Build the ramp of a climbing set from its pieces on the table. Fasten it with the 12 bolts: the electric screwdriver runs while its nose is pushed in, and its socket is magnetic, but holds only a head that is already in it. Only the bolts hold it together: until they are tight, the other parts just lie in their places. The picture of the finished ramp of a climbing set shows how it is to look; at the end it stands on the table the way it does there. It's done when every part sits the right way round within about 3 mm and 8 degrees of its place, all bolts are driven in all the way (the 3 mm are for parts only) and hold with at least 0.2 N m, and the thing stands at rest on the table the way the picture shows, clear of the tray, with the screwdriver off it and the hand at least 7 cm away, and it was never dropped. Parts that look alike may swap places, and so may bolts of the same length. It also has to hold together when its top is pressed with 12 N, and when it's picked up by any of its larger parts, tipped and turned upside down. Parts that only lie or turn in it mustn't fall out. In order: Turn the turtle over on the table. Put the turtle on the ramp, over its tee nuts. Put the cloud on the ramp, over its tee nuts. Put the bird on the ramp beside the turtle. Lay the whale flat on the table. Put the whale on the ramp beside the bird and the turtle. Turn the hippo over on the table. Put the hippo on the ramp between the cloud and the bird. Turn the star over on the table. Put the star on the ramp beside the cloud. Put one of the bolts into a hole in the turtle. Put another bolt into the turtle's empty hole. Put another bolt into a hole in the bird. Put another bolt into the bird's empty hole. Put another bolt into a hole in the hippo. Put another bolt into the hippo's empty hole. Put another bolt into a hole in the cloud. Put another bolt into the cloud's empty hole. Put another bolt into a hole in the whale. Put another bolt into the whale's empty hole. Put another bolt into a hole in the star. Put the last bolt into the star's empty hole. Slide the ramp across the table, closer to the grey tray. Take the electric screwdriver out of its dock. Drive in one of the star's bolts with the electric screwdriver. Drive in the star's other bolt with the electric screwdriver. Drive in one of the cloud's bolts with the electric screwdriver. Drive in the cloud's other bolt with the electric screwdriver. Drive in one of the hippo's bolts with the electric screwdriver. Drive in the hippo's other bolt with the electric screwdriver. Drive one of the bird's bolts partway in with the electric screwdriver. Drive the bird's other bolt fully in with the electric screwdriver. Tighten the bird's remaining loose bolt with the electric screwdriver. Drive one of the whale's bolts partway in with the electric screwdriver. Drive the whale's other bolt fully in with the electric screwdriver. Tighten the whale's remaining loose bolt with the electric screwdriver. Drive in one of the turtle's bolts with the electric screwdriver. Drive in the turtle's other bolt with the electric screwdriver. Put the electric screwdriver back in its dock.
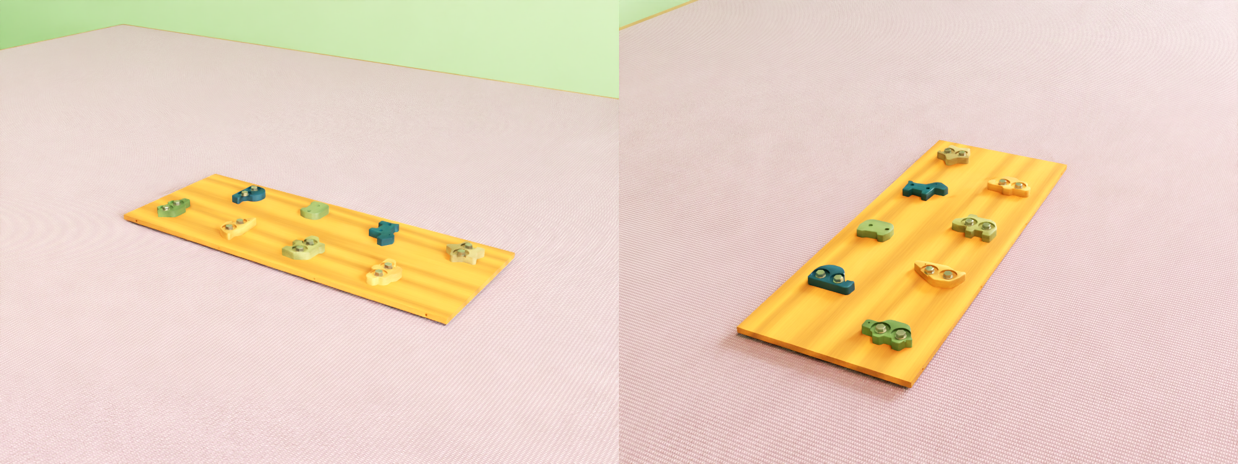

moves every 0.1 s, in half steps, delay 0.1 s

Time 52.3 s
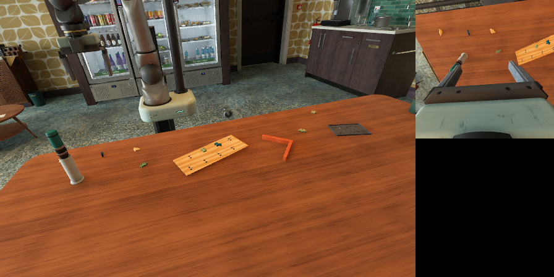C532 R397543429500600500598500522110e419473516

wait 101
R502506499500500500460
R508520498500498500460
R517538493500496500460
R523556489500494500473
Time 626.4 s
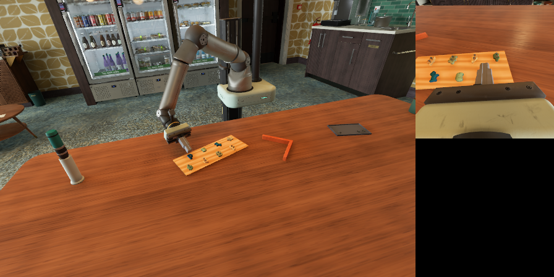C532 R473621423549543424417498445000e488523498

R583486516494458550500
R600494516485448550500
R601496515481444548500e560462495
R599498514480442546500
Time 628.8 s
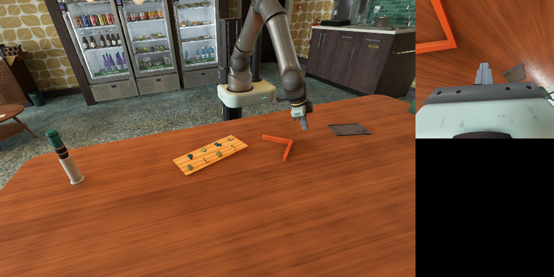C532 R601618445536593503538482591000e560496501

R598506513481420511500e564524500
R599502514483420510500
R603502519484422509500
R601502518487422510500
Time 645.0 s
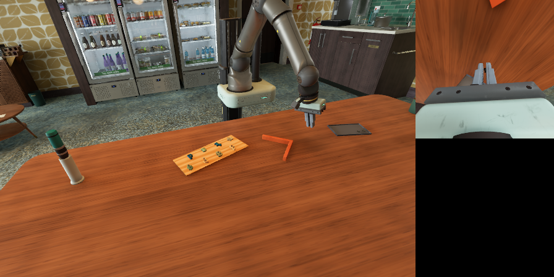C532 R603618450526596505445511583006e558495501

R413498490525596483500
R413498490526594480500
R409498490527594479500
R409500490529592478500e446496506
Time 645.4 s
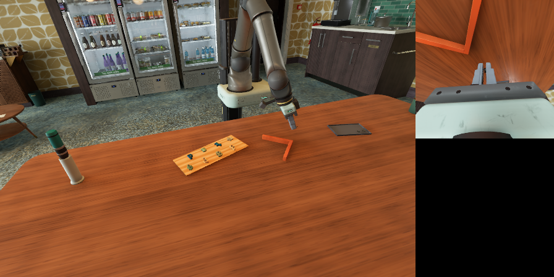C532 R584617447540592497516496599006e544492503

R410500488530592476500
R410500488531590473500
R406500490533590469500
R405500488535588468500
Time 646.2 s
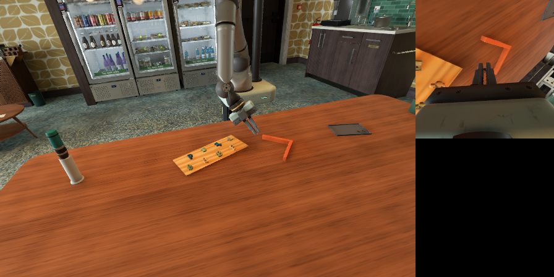C532 R546617442556578472582442502006e521494504

R411498489536582454500
R411496489535578449500
R406496490536576447500
R406498490534576443500
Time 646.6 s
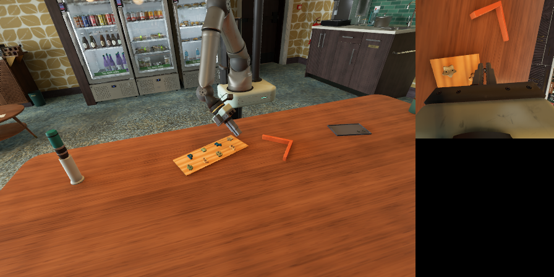C532 R523617440558567453531429437006e510498505

R403498489535574440500
R402496490535570436500
R402496487533568433500
R409498486529562435500
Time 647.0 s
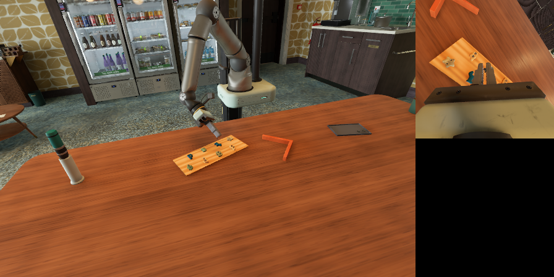C532 R502616437555556438461452422006e499504505

R414500487524554438500
R428508491515538450500
R444520491503522466500
R460526491495512480500
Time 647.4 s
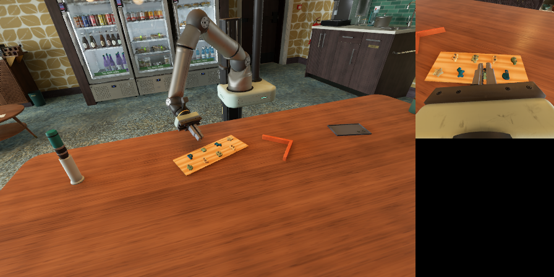C532 R483616435551544426420493441006e487512506

R468528493491504489500
R480520498493500495500
hold
R500500500
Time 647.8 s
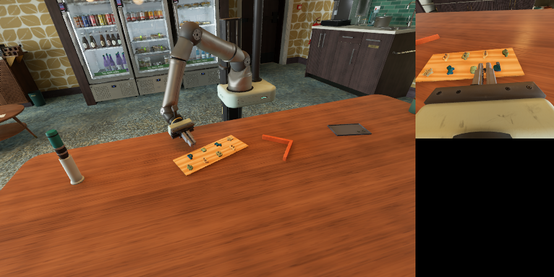C532 R476622433552535422417500444006e480522506

hold
hold
hold
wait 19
R496502493
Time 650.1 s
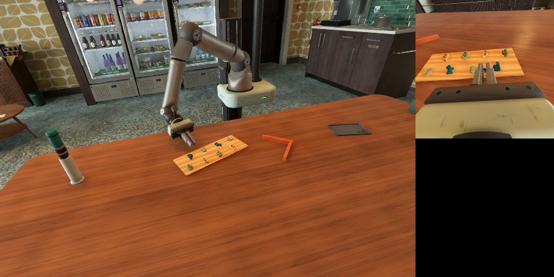C532 R476622433552535422417500445006e480522506

R493502483
R489504474
R487504470
R486504471500502500500
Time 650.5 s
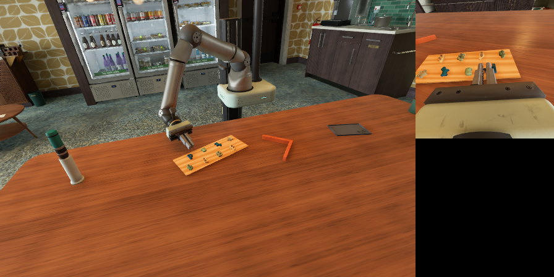C532 R474622430552535422417500444006e479524505

R487506473
R491508480
R496510489
R500508496
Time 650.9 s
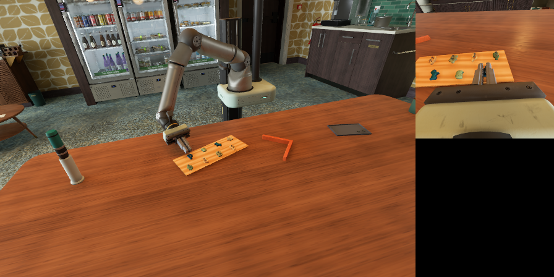C532 R472623424552535422416500445006e479528503

hold
hold
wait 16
R500502500502500503500
R500502500506500506500
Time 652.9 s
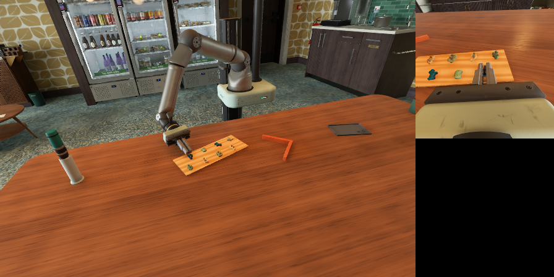C532 R472624424551535421416500445006e479529502

R500502500506500506500
R500504500
R500506500
R500506500
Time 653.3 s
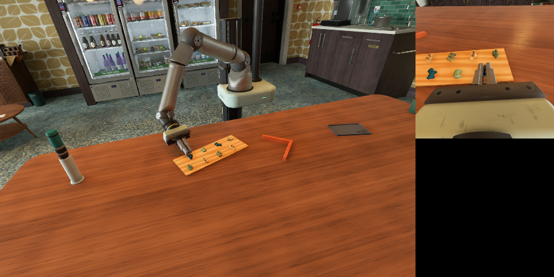C532 R472625424550539423416498445006e480527502

R500504500
hold
hold
hold
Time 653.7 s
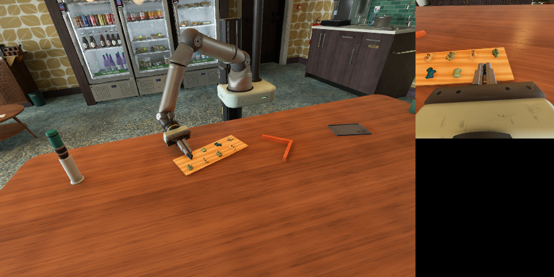C532 R472626424550539423416498445006e480528501

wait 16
R498500501
R499502503
hold
R500502500
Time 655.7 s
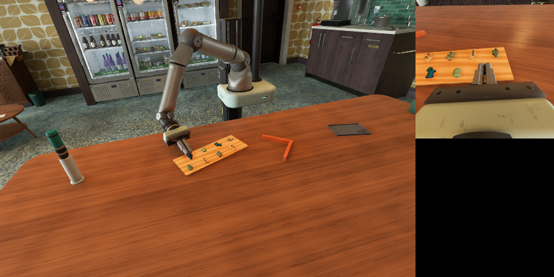C532 R472626424550539423416498445006e480528502

hold
hold
hold
hold
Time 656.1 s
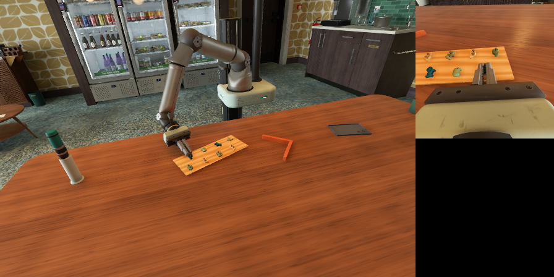C532 R472626424550539423416498445006e480528502

hold
hold
hold
hold
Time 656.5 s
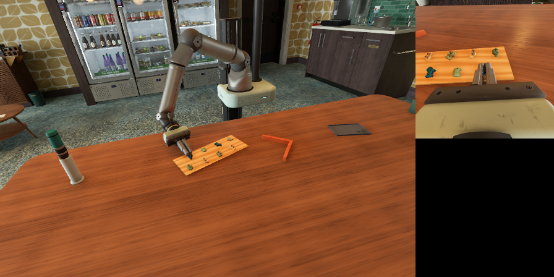C532 R472626424550539423416498445006e480528502

hold
hold
hold
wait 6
R500500500500500500506
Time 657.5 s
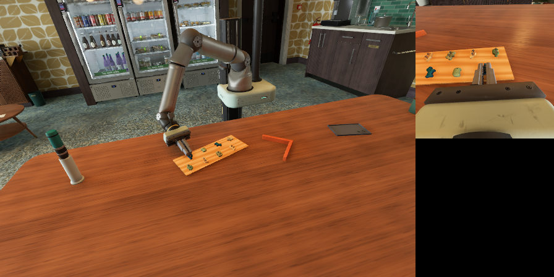C532 R472626424550539423416498445006e480528502

hold
hold
hold
hold
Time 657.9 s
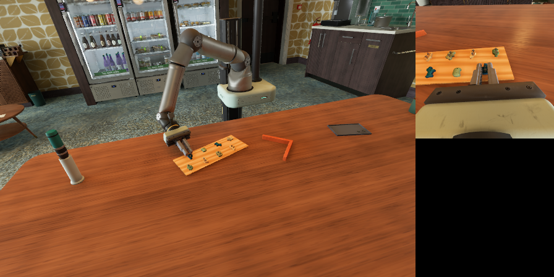C532 R472626424550539423416498445012e480528502

hold
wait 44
R499494503
R497484506503500501500
R495472512508500507488
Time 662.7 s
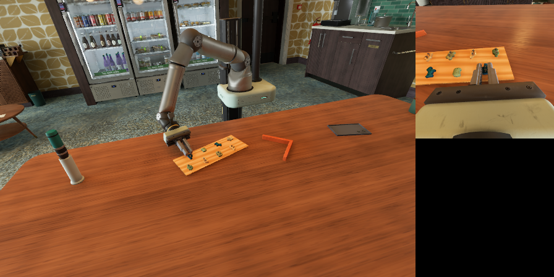C532 R472626424550539423416498445012e480528502

R500458516519496517500
R523456519517486529500
R562472519504468542500
R591490517491454549500
